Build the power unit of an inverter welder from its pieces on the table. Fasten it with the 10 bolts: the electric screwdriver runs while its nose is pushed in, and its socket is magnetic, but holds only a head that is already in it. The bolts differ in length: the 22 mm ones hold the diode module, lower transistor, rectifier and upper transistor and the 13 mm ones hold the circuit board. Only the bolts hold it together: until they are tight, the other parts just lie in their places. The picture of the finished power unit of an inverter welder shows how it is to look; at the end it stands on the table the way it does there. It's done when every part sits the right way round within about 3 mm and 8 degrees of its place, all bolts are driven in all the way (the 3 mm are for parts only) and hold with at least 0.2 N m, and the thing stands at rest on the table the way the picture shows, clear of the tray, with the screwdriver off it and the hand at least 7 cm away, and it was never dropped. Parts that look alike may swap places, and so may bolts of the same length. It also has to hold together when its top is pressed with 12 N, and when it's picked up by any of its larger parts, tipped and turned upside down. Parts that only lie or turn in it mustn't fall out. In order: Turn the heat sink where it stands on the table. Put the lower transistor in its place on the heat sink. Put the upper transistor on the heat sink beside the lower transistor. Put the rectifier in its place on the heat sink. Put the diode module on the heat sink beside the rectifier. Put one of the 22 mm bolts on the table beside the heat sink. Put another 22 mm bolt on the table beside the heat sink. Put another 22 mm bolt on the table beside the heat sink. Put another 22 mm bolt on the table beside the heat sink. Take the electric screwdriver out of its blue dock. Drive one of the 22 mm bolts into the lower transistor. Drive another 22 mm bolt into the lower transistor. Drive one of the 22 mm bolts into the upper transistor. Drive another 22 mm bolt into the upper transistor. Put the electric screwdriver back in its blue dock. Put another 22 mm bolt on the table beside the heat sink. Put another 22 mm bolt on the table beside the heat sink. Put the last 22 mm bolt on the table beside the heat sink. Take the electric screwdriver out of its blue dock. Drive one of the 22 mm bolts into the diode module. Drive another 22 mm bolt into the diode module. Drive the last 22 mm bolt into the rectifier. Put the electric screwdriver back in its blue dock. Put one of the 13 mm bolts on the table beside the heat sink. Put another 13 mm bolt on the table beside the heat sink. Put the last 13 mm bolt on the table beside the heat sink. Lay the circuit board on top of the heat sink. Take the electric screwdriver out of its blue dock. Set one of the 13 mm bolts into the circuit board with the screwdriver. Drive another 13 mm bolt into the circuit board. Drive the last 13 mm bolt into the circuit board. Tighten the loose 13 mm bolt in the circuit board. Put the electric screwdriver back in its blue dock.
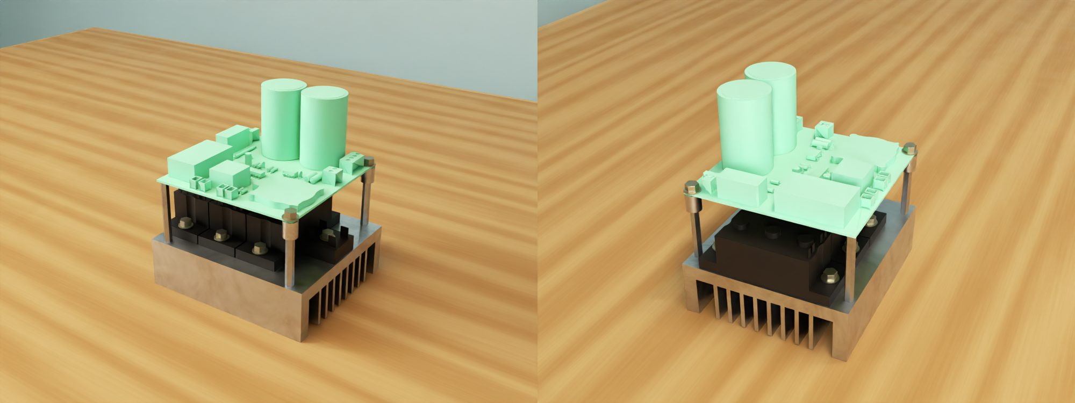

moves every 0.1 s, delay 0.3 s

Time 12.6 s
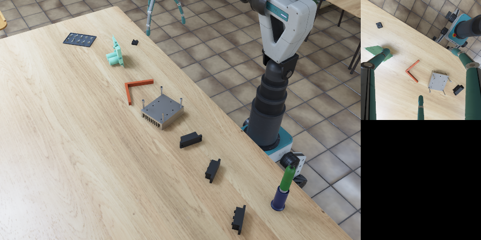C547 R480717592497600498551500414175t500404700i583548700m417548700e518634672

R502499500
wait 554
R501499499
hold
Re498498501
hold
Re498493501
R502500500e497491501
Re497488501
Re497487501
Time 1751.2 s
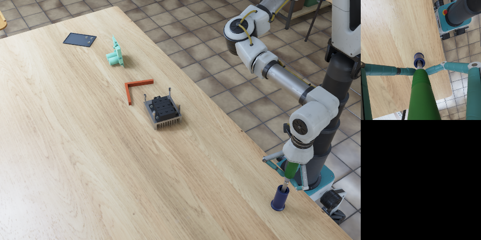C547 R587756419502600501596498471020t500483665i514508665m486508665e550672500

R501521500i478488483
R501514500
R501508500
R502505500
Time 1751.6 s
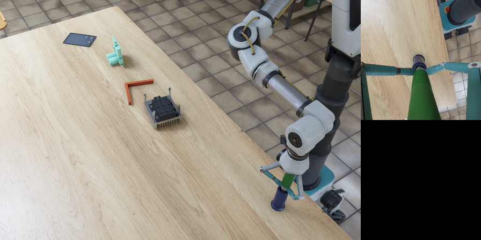C547 R587768419503600501596498471020t500483665i514508665m486508665e553678501

hold
Ri477487482
Rt500514493
R502499499
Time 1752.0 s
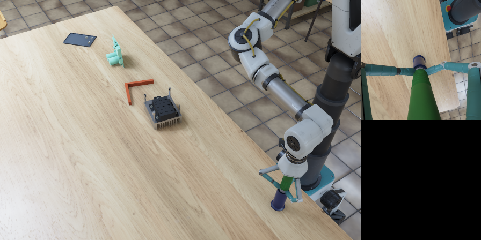C547 R587771419502600501596498472020t500483665i514508665m486508665e554679501

Ri478488483
R502500499t500512494i481490486m515493491
Rt500505498i491495495m507497497
Rt500499500i500500501m500500501
Rt500499500i501500500m499500500
Rt500499500i501501500m498501500
Rt500498499i502501499m498501499
hold
Ri501501500
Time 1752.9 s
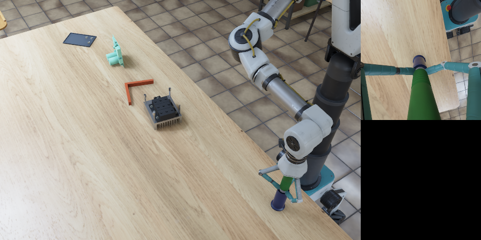C547 R587771419503600501596498472023t500481666i515508666m486508666e555680501

Rt500498500i501501500m498501500
Rt500494501i505503501m494503501
Rt500495502i505503502m494503502
Rt500498502i504503502
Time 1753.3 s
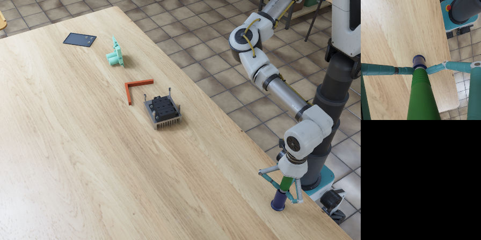C547 R587771419502600501596498472027t500479665i517509665m484509665e555680501

Rt500498501i503502501m497502501
Rt500496501i504503501m496503501
hold
hold
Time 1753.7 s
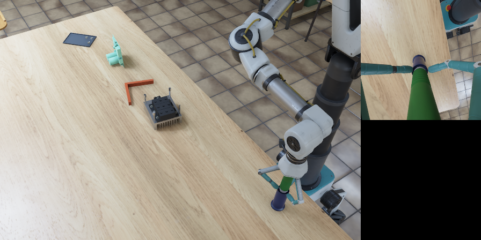C547 R587771419502600501596498472039t500474667i522513667m478513667e555680501

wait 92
R501499500
R501494500
R501487500
R501476500
R501466501e490482498
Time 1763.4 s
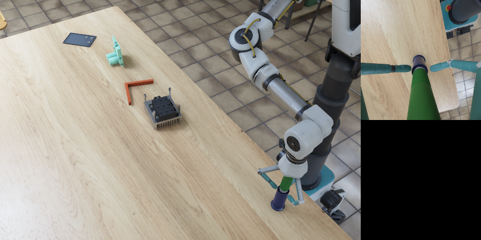C547 R587771419502600501596498472048t500470668i526515668m474515668e555680501

R501456501
R501449500
R502446500
R502445500
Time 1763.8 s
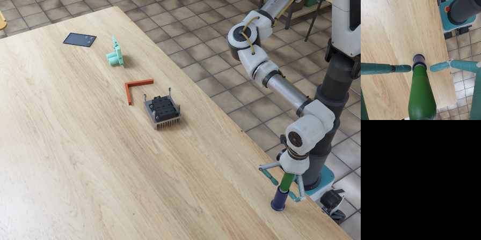C547 R587765419502600501596498471048t500470668i526515668m474515668e553677501

R501444499
R501445499
R501449499
R501457500
